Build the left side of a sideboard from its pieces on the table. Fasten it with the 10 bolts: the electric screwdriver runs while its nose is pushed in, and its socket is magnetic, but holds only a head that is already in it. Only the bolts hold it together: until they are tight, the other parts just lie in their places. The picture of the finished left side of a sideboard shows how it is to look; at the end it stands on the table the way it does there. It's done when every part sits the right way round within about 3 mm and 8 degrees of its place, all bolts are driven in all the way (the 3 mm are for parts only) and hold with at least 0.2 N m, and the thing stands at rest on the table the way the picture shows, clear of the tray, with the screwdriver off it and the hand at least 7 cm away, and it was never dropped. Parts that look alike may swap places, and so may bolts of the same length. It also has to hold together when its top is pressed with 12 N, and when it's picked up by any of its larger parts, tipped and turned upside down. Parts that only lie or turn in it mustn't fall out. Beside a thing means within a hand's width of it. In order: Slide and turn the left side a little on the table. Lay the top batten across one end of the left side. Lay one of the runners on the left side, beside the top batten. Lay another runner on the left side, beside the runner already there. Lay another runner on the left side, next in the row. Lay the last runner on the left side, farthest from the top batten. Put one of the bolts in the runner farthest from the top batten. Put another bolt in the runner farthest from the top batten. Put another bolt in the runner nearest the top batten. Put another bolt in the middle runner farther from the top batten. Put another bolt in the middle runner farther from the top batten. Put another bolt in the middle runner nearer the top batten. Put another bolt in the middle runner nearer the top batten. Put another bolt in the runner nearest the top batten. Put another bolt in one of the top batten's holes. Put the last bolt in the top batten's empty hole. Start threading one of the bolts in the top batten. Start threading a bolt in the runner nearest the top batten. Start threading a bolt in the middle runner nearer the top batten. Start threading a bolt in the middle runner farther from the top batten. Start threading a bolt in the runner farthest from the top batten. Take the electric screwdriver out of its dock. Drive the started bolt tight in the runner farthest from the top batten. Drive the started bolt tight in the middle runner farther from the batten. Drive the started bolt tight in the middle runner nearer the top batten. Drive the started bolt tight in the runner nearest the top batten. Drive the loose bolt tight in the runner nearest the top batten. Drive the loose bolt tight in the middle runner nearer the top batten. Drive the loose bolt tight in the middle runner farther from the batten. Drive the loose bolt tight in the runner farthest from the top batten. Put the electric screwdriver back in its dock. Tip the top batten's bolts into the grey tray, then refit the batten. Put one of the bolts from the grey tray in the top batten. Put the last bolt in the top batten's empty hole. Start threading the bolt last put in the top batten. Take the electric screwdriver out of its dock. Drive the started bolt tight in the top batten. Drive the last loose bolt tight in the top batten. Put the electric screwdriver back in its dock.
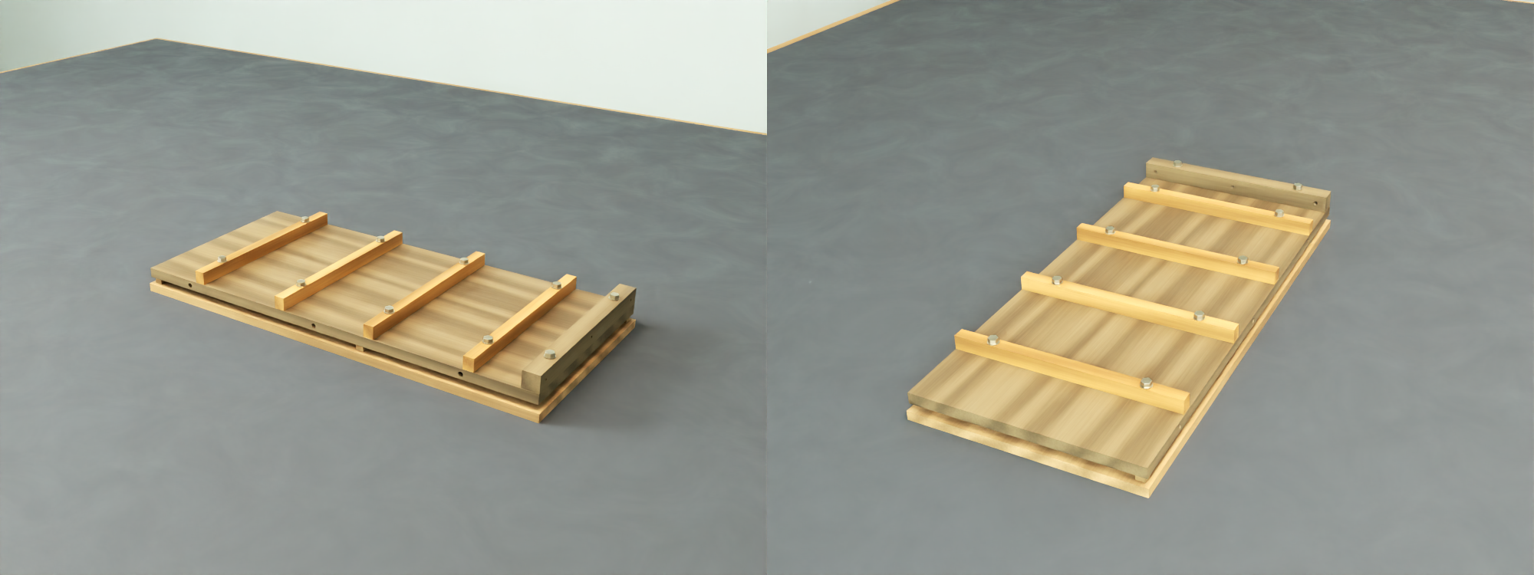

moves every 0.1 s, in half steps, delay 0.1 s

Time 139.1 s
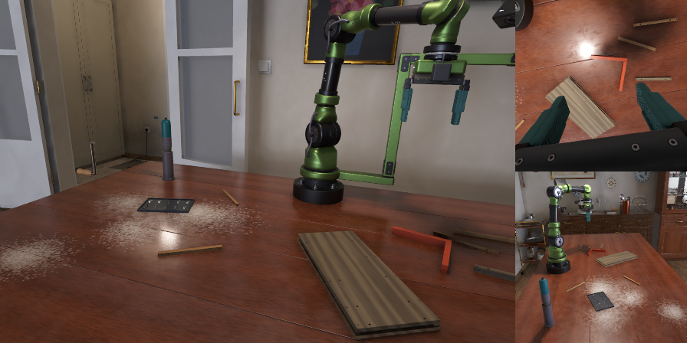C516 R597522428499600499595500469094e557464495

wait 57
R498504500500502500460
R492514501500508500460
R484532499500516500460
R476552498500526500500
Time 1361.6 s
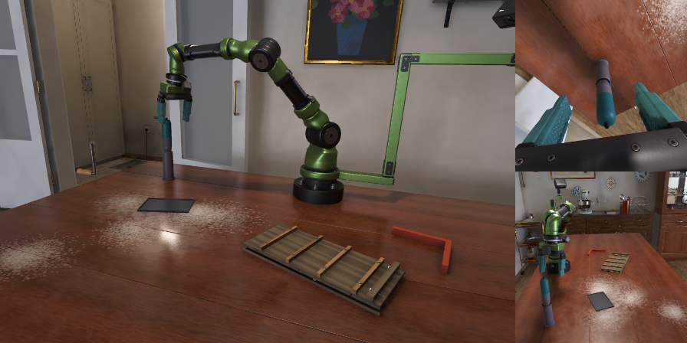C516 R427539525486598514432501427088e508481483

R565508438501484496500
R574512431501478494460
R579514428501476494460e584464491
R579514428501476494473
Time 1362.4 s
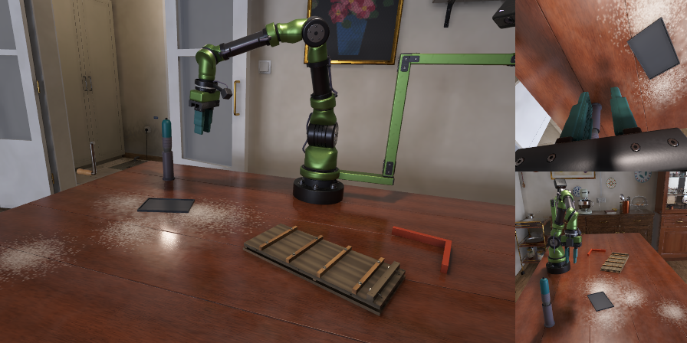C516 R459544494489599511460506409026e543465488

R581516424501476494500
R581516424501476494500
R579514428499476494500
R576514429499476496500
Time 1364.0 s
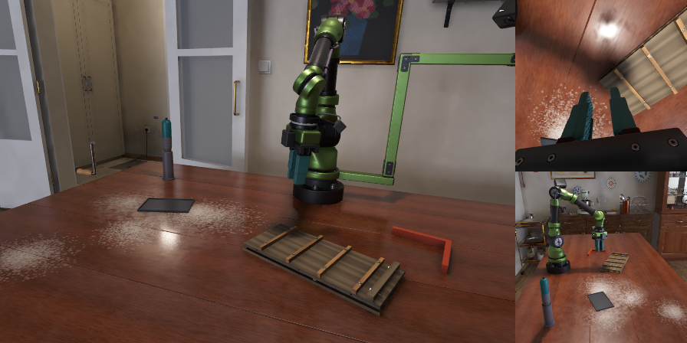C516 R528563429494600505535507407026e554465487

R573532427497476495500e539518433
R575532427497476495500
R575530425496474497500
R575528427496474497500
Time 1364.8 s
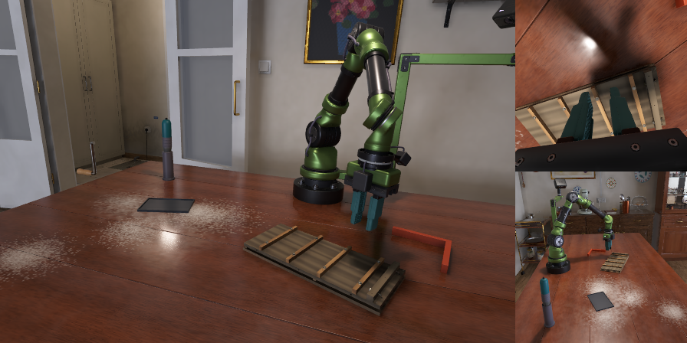C516 R562576398498600502568503427026e569477461

R551530447496482497500
R535528461496488499500
R518524477498494500500
R506520487
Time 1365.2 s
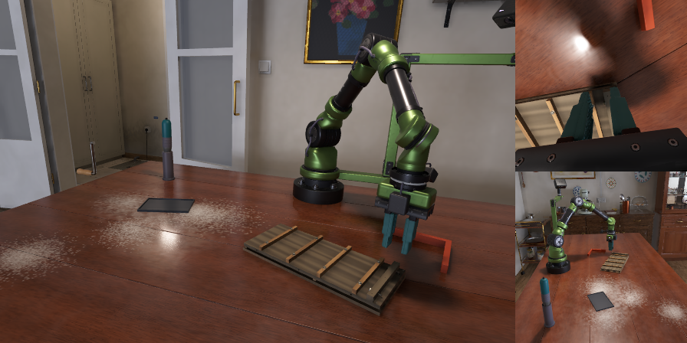C516 R572583388499600500576501435026e573484453

R499514494
R498506498
hold
R500502500
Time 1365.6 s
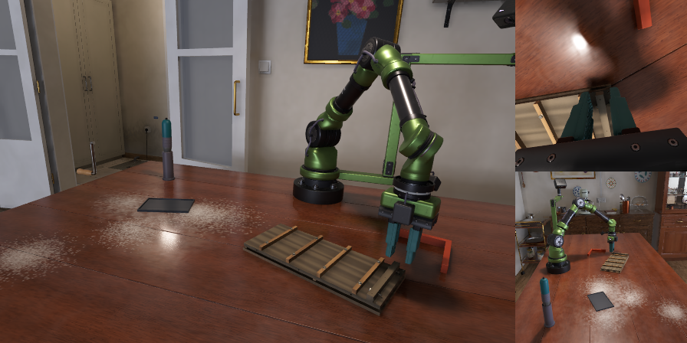C516 R572585387499600500576500436026e573485452

hold
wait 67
R500500500500500500492
hold
R498498500
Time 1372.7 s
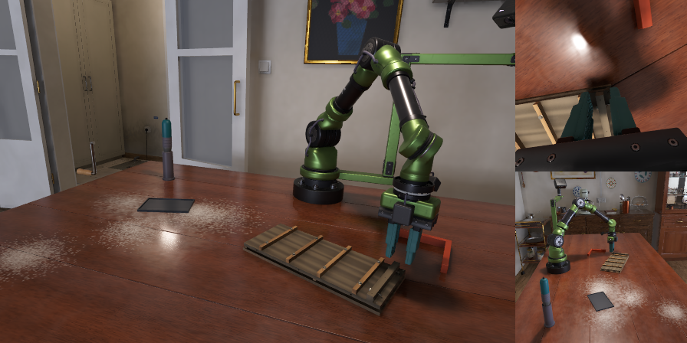C516 R572585387499600500576500436026e573485452

hold
R496500499
hold
hold
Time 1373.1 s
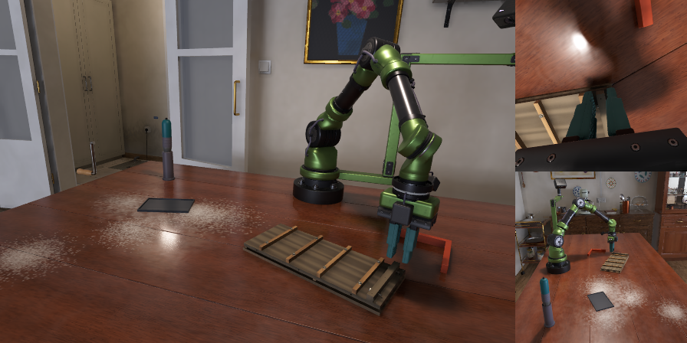C516 R572585387499600500576500435018e572485452

R498504500
R498508500
R500510500
R500510500
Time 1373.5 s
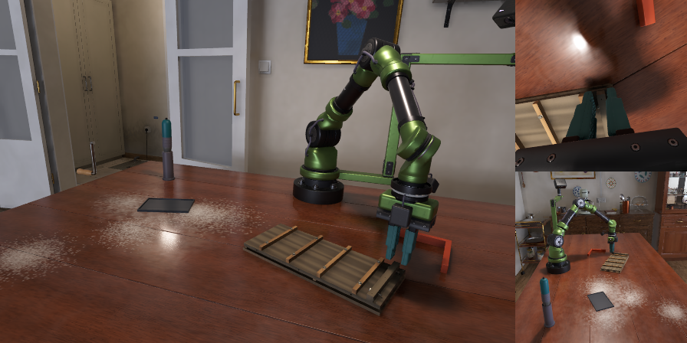C516 R572587387499600500576500436018e573485452

R500510500
R500510500
R500510500
hold
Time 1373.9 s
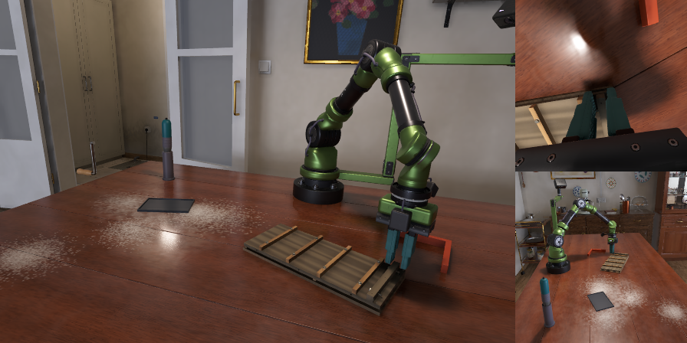C516 R572589387499600500576500436018e573486451

R500502500
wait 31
R500502500500500500496
hold
hold
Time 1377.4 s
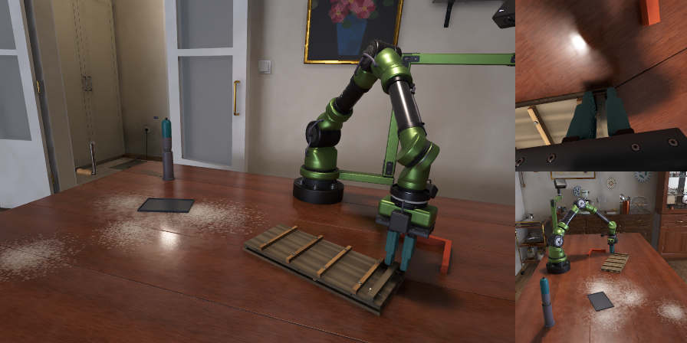C516 R572590387499600500576500436018e573486450

R500500500500500500506
R500500500500500500506
R500500500500500500506
R500500500500500500506
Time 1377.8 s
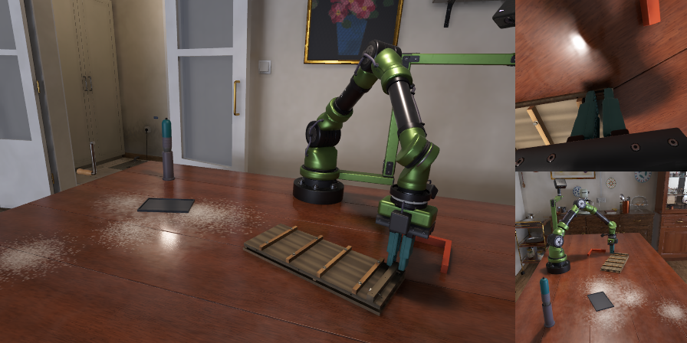C516 R572590387499600500576500436011e573487450

hold
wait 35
R500498500
R500494500
R498486500
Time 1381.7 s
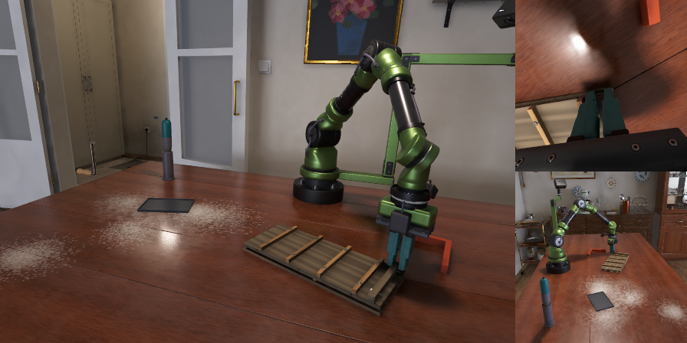C516 R572589387499600500576500435011e573486451

R498476500
R494468501500502500500
R482468511500504500500
R468472523498508500500
